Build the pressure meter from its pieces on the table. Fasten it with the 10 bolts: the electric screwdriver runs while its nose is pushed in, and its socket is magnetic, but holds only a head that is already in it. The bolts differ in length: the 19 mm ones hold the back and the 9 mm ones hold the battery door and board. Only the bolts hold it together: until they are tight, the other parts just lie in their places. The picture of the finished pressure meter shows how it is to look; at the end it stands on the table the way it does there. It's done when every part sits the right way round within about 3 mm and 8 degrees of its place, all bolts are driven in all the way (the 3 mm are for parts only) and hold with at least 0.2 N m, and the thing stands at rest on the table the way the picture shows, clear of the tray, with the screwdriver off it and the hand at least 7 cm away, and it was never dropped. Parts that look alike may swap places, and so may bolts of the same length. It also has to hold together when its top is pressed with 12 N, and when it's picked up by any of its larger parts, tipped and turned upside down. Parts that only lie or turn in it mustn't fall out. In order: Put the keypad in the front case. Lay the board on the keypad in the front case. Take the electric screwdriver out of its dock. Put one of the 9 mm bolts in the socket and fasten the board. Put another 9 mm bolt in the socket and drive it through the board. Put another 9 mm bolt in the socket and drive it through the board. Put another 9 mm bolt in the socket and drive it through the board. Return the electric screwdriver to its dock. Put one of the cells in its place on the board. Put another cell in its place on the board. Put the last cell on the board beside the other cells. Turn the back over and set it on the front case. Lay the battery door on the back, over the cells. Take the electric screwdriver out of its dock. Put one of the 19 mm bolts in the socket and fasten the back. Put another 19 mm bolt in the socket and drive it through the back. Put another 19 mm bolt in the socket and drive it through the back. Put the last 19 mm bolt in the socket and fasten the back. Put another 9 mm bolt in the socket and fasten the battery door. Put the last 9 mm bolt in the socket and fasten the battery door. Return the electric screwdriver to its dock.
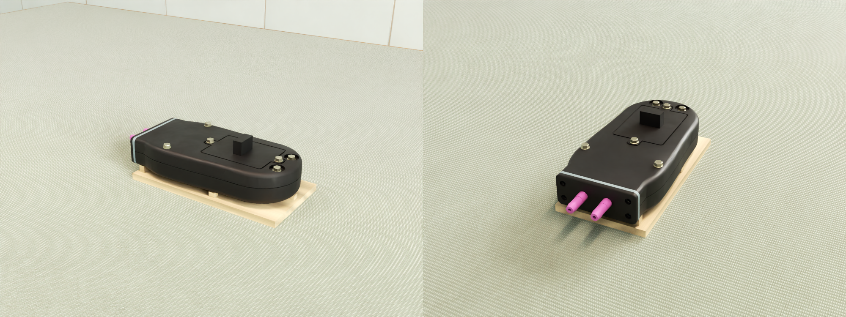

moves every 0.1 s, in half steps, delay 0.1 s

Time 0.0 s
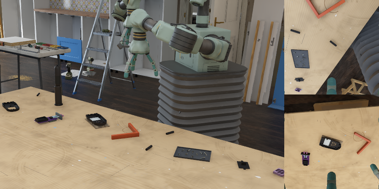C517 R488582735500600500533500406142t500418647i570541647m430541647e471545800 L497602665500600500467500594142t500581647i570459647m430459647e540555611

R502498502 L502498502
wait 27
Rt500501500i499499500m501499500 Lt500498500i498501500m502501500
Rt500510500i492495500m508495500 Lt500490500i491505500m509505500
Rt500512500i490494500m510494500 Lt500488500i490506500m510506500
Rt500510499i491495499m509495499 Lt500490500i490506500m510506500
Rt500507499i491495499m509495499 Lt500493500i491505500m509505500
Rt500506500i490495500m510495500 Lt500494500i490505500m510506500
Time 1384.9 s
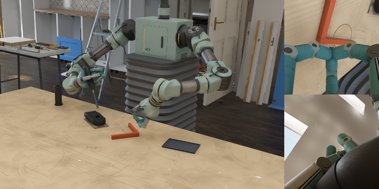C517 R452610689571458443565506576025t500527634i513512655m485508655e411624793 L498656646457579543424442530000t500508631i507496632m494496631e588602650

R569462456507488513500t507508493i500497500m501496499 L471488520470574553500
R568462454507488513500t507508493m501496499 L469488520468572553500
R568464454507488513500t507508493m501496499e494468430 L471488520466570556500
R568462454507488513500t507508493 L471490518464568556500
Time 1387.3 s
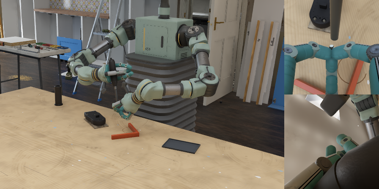C517 R485602666586477455548509587024t500527634i510511654m485507654e414612761 L476650663446563556541462583000t500508631i507496632m494496631e575610652

Rt507508493m496498500
Rt507508493m499498500
Rt507508493m501497500
Rt507508493
Rt507508493i501497501m501498501
Rt507508493
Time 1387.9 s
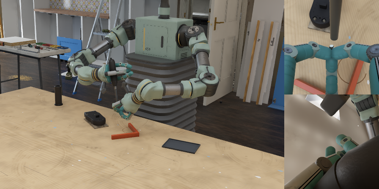C517 R484602666586477455548509587025t500527634i511511655m483508655e414612761 L476650663446563556541462583000t500508631i507496632m494496631e575609652

Rt507508493
Rt507508493m502497500
Rt507508493i499496499m500498500
Rt507508493m502497499
Rt507508493m503496499
Rt507508493
Rt507508493m503496499
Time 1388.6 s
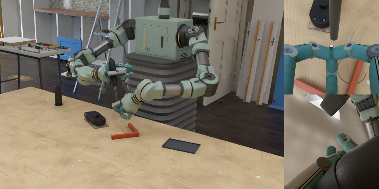C517 R484602666586477455548509587025t500527634i512512655m485508655e414612761 L476650663446563556541462583000t500508631i507496632m494496631e575609652

Rt507508493
Rt507508493i500497500m503495499
Rt507508493m503495499
Rt507508493
Rt507508493
Rt507508493i499497500
Rt507508493m501496500
Rt507508493
Rt507508493i501498500
Rt507508493i500497500m505494498
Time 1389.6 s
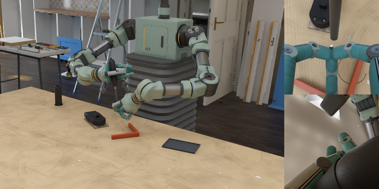C517 R484602666586477455548509587029t500527634i515514656m482510657e414612761 L476650663446563556541462583000t500508631i507496632m494496631e575609652

Rt507508493m506493497
Rt507508493
Rt507508493m501495499
Rt507508493i496495499m500496499
Rt507508493
Rt507508493i496495498m501496500
Rt507508493i495494498m502495499
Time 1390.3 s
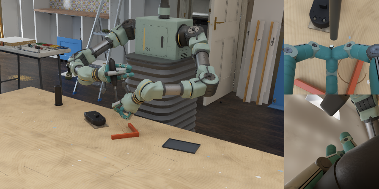C517 R484602666586477455548509587026t500527634i515514656m486507655e414612761 L476650663446563556541462583000t500508631i507496632m494496631e575609652

Rt507508493i498496498m500496500
Rt507508493i497495498m500496500
Rt507508493
Rt507508493m499497500
Rt507508493i500497500m504494498
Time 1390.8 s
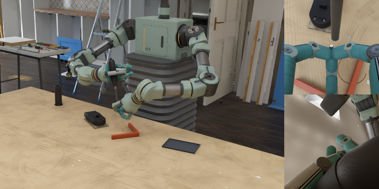C517 R484602666586477455548509587026t500527634i510511654m482510657e414612761 L476650663446563556541462583000t500508631i507496632m494496631e575609652

Rt507508493m506493498
Rt507508493m507492497
Rt507508493m507492497
Rt507508493i500497500m500496498
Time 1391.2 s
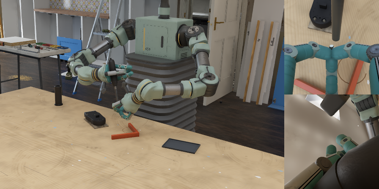C517 R484602666586477455548509587022t500527635i511511654m487507655e414612761 L476650663446563556541462583000t500508631i507496632m494496631e575609652

Rt507508493m498497499
Rt507508493i501497500m497497499
Rt507508493m497497498
Rt507508493i499496500m497497498
Rt507508493i500497500
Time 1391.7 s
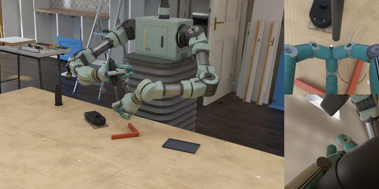C517 R484602666586477455548509587023t500527634i511512655m487507654e414612761 L476650663446563556541462583000t500508631i507496632m494496631e575609652

Rt507508493i500496500m496498499
Rt507508493m493500501
Rt507508493i501497500m492501501
Rt507508493m498497501
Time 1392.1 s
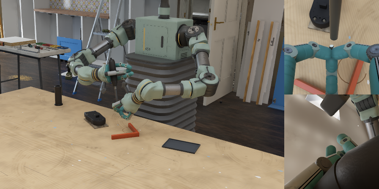C517 R484602666586477455548509587025t500527634i512512655m484508654e414612761 L476650663446563556541462583000t500508631i507496632m494496631e575609652

Rt507508493
Rt507508493m502496500
Rt507508493m502497500
Rt507508493m502497500
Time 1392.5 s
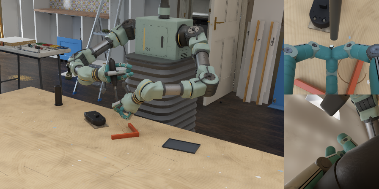C517 R484602666586477455548509587026t500527634i513512655m483508655e414612761 L476650663446563556541462583000t500508631i507496632m494496631e575609652

Rt507508493
Rt507508493m501497500
Rt507508493m503496499
Rt507508493
Rt507508493
Rt507508493m503496499
Rt507508493
Rt507508493
Rt507508493
R502498502t507508493
R504502497t507508493
R505506493t507508493
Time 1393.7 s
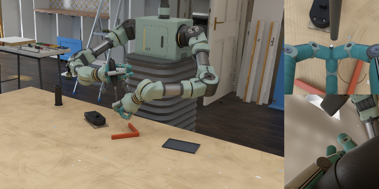C517 R485602666586477455548509587025t500527634i513512655m485508655e414613760 L476650663446563556541462583000t500508631i507496632m494496631e575609652

R506510489500502502500t507508493
R506510489t507508493 L500494502
Rt507508493
R502504498t507508493
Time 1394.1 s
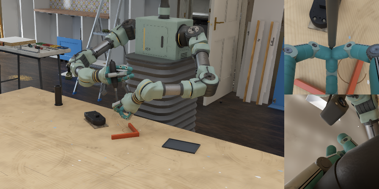C517 R485604664586477454549509587025t500527634i513512655m485508655e416614759 L476650663446563556541462583000t500508631i507496632m494496631e575609652

R500502502t507508493
R501502504t507508493
R501502504t507508493
Rt507508493
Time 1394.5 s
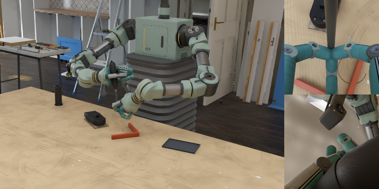C517 R485605664586478454549509587025t500527634i513512655m485508655e416614759 L476650663446563556541462583000t500508631i507496632m494496631e575609652

R501500504t507508493
Rt507508493
R501500504t507508493
Rt507508493
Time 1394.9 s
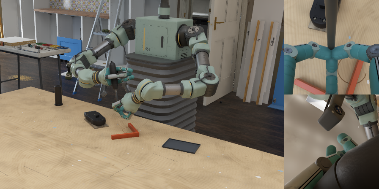C517 R485605664586478454549509587025t500527634i513512655m485508655e416614759 L476650663446563556541462583000t500508631i507496632m494496631e575609652

R499500504t507508493
R494500509497500496500t507508493
R481498520489500488500t507508493
R471498530482500481500t507508493e516542519
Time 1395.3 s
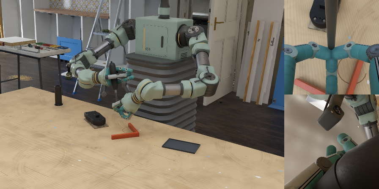C517 R485605664586476454549509587025t500527634i513512655m485508655e416615760 L476650663446563556541462583000t500508632i506496632m494496631e575609652

R463498538475500476500t507508493
R461500540475500474500t507508493m501496500
R463502540475500474500t507508493
R467502537477500474500t507508493 Lt500498499i497503498
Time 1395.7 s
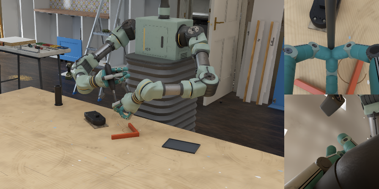C517 R479605670581459458550514585027t500527634i513512655m482509656e419623764 L476650663446563556541462583000t500508632i506495632m494497631e575610652

R472504532477500478500t507508493m505494498
R478502525482500483500t507508493m506493498
R489496514492500491500t507508493 Lt500497498
R499490504500500500500t507508493m502495499
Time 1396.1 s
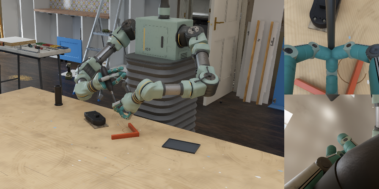C517 R475605674577447463552517584026t500527634i513512655m485508656e423628766 L476650663446563556541462583000t500508632i506496632m494497631e575609652

R506482499507500505500t507508493
R508478498508500509500t507508493
R508474498510500510500t507508493
R506476501508500511500t507508493 Li497503498
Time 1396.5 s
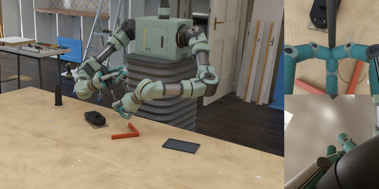C517 R476603673578452461552516584025t500527634i513512655m485508656e421626766 L476650663446563556541462583000t500508632i506496632m494497631e575609652

Rt507508493
Rt507508493
Rt507508493 L501500504
Rt507508493m501495499
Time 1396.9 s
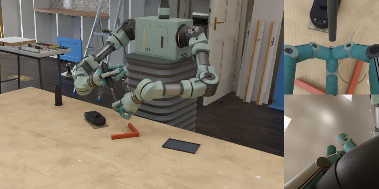C517 R476602673579454460551515585025t500527634i513512655m485508656e419625767 L476650663446563556541462583000t500508632i506496632m494497631e575609652

Rt507508493
Rt507508493m500496499 Lm503501498
Rt507508493
Rt507508493
Rt507508493
Rt507508493
Rt507508493
Rt507508493
Rt507508493
Rt507508493
Rt507508493
Rt507508493
Rt507508493
Rt507508493
Rt507508493
Rt507508493
Rt507508493
Rt507508493m500497500
Rt507508493
Rt507508493
Rt507508493
Rt507508493i499497500
Rt507508493
Rt507508493m502495499
Rt507508493i501497500
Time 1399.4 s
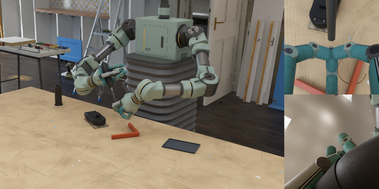C517 R476602673579454460551515585028t500527634i515514656m484508656e419625767 L476650664446563556541462583000t500508632i506496632m494497631e575610652

Rt507508493
Rt507508493m502495499
Rt507508493
Rt507508493
Rt507508493i499496499m502495499
Rt507508493
Rt507508493i498495499
Rt507508493i497495498
Rt507508493i497495498
Rt507508493m502496498
Rt507508493i497495498
Rt507508493i498495499
Rt507508493m503495498
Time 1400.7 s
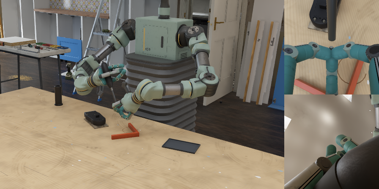C517 R476602673579454460551515585020t500527634i508509653m488506654e419625767 L476650664446563556541462583000t500508632i506496632m494497631e575610652

Rt507508493
Rt507508493i500497500m501496499
Rt507508493i501498501
Rt507508493m500497500
Rt507508493i501498501m499497501
Rt507508493i503499501
Rt507508493i503499501m500497500
Rt507508493i503498500m498498501
Rt507508493i503498500
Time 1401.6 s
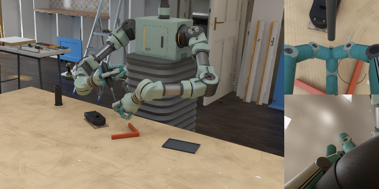C517 R476602673579454460551515585028t500527635i516515657m485508655e419625767 L476650664446563556541462583000t500508632i506496632m494497631e575610652

Rt507508493i499496499m499497500
Rt507508493m503495499
Rt507508493i498496499m505493498
Rt507508493i500497499m506493498
Rt507508493i499496499m503494498
Rt507508493i501497499m500496499
Rt507508493i500496499m498497500
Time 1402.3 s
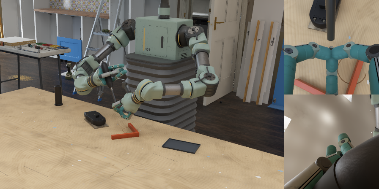C517 R476602673579454460551515585025t500527635i513513656m486508655e419625767 L476650664446563556541462583000t500508632i506496632m494497631e575610652

Rt507508493i502497499m498497500
Rt507508493i501496499
Rt507508493i503497499
Rt507508493i503497498m501496499
Rt507508493i504497499
Rt507508493i505498499
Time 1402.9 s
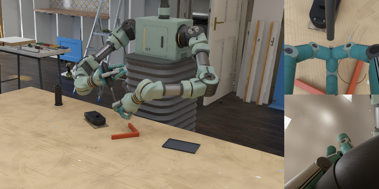C517 R476602673579454460551515585025t500527634i513512655m485508655e419625767 L476650664446563556541462583000t500508632i506496632m494497631e575610652

Rt507508493i505499499m500496499
Rt507508493i507501500
Rt507508493i501498499m501496499
Rt507508493m499497500
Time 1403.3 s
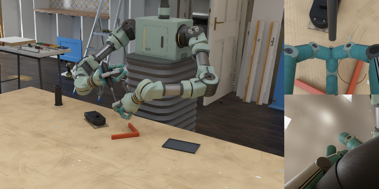C517 R476602673579454460551515585027t500527634i517514654m486507655e419625767 L476650664446563556541462583000t500508632i506496632m494497631e575610652

Rt507508493i498497500
Rt507508493i498497501
Rt507508493
Rt507508493i498497500
Rt507508493
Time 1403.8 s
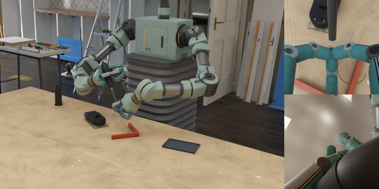C517 R476602673579454460551515585026t500527634i515512655m485508655e419625767 L476650664446563556541462583000t500508632i506496632m494497631e575610652

Rt507508493i497498500m502496500
Rt507508493
Rt507508493m501496500
Rt507508493m500497500
Rt507508493i497496499m502496499
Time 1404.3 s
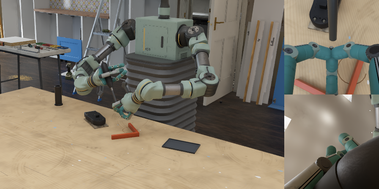C517 R476602673579454460551515585028t500527634i514514655m483509656e419625767 L476650664446563556541462583000t500508632i506496632m494497631e575610652

R504496499503498504500t507508493m504495499
R507498496505496505500t507508493i497495499 Li497504498
R511498494505496507500t507508493i496495499m503494498
R513498491505496507500t507508493m502495499
R513498491505496507500t507508493m500496499
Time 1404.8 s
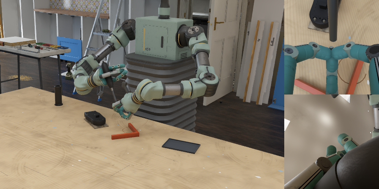C517 R477602672581457461549514586025t500527634i512513655m485508656e419623765 L476650663446563556541462583000t500508632i506496632m494497631e575610652

R513496491506496509500t507508493i498496499m501496499
R513498491506496509500t507508493m501496499
R513498491506496509500t507508493m501495499 L500496502
R513498491506496509500t507508493i498496500e496478478
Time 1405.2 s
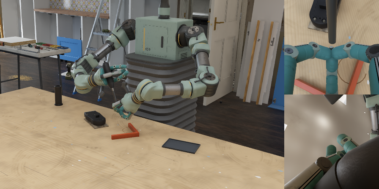C517 R479603670583461461547514587024t500527634i512512655m486507655e418621763 L476650664446563556541462583000t500508632i506496632m494497631e575610652

R513498491505496507500t507508493m500496499
R513498491505496507500t507508493i498495500
R513500491507496507500t507508493
R513498491508496509500t507508493i493492498m499497500
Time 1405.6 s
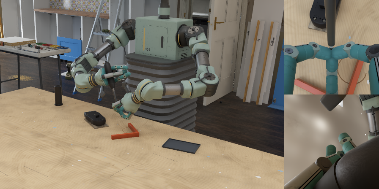C517 R481603668586465462544512589025t500527635i513513656m486507655e418618761 L476650663446563556541462583000t500508632i506496632m494497631e575609652

R513498491506496509500t507508493i492491497
R513496491506496509500t507508493i498495499m499498500
R513498491506496509500t507508493i495493497m501497499
R511498494506496509500t507508493i499495499
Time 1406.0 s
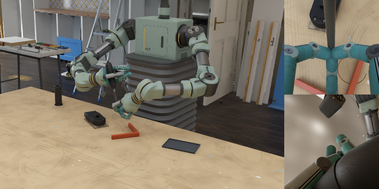C517 R483603667588469463542511590023t500527634i510511655m486507655e418616758 L476650663446563556541462583000t500508632i506496632m494497631e575609652

R511498494506496509500t507508493i501496499
R507500496t507508493i504498501m499498500
Rt507508493i504498501
R502500500t507508493
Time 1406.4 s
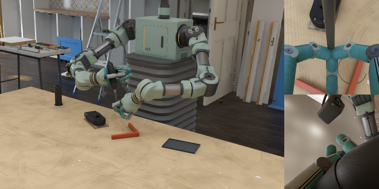C517 R484604666589473464540510591024t500527634i513512655m486507654e417614756 L476650663446563556541462583000t500508632i506496632m494497631e575609652

R500500502t507508493i501497500m499497501
R500500502t507508493
Rt507508493m500496500
R501500504t507508493i500496499m499496500
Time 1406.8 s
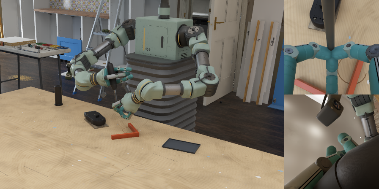C517 R484605666589473464540510591028t500527634i514513656m482510657e418614756 L476650663446563556541462583000t500508632i506496632m494497631e575609652

R501500504t507508493m502495499
R501500504t507508493i500496499
R499500504t507508493i499496499
R499500504t507508493i498496499m502494499
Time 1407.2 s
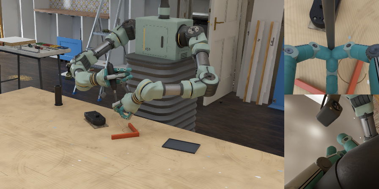C517 R484605666589474463540510591026t500527634i512511655m483510656e417614756 L476650663446563556541462583000t500508632i506496632m494497631e575610652

R497500505500500498500t507508493m501495499
R487500515492500491500t507508493m501494498
R476500525484500483500t507508493i499496500m500495498 Lt500497498
R466500533479500476500t507508493m502494498
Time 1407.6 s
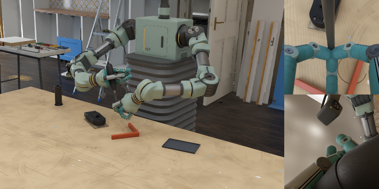C517 R481605667588468465541512591024t500527635i511511655m485508656e418616757 L476650663446563556541462583000t500508632i506496632m494497631e575610652

R461502538474500472500t507508493i499497500m500495498
R462502536476500470500t507508493i501498500m499496498
R464504536476500472500t507508493i502498501
R470506532479500476500t507508493m498496498
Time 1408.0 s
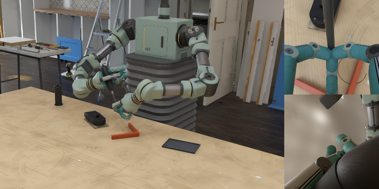C517 R475606673582451470543517589025t500527635i514514656m486507654e422623760 L476650663446563556541462583000t500508632i506496632m494497631e575610652

R473506528480500480500t507508493i501497500m499496497
R481500520t507508493i502497500m496498499
R492496512493500493500t507508493i498494499m494501501
Rt507508493m493502502 Lt500497498
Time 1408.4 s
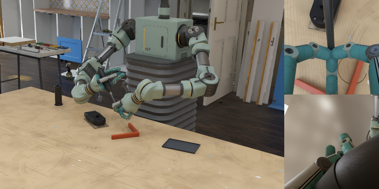C517 R472606675578444473544519588027t500527635i514515656m484506653e425627761 L476650663446563556541462583000t500508632i506496632m494497631e575609652

R501492504t507508493i500495499m500499501
R500494502t507508493i499494499m503498500
R502496502t507508493i501495499
Rt507508493i500494499m503497500
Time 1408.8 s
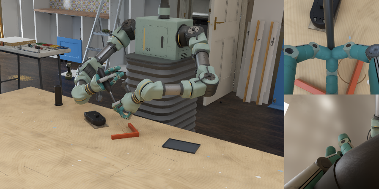C517 R472606675578443473544519588026t500527635i513514656m484508654e425627761 L476650663446563556541462583000t500508632i506496632m494497631e575609652

Rt507508493i502495499m499499501 Li497505497m504502498
R502494502501500504500t507508493i501494499m500499500e495490493
R504492501501500506500t507508493i502495499m501498500
R506486499504500507500t507508493i501494498 L501496504
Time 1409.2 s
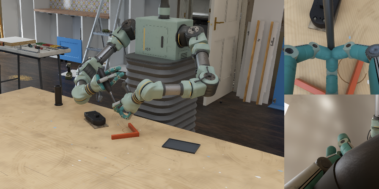C517 R473606675578444473544519588026t500527635i513513656m484509655e424626761 L476650663446563556541462583000t500508632i506496632m494497632e575609652

R506482499506500509500t507508493i503495498
R506478499506500511500t507508493i503496498m503496499
R504476499508500511500t507508493i502497498 Lt500496498
R502480502t507508493m503495499
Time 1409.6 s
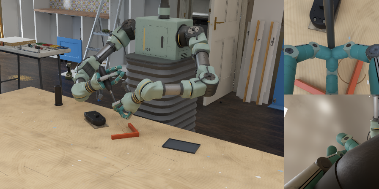C517 R474604674580448471543518588025t500527634i513510654m485509655e422624762 L476650663446563556541462583000t500508632i506496632m495498632e575609652

R502486502t507508493i501498499 Li496503497
R503492504501500504500t507508493i503500500 L500498502i495504496m504502497
R501496504500500502500t507508493m501495499 Lt500495497i494504495m505502496
Rt507508493i500499501 Li493505495m506503496
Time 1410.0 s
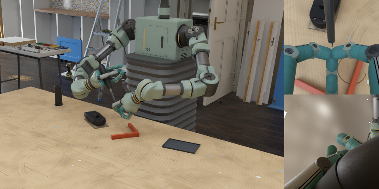C517 R474603674581450470543517589025t500527634i514511653m486508655e420623762 L476650663446563556541462583000t500507632i505495632m495497632e575609652

Rt507508493i499499501 L501496504t500494496i493505494m507503495
Rt507508493i499499501m500496500 Li492506494m507504494
Rt507508493i499499501
Rt508508493
Rt508508493i498498500m501496499 Lt500494496
Rt508508493m502495499
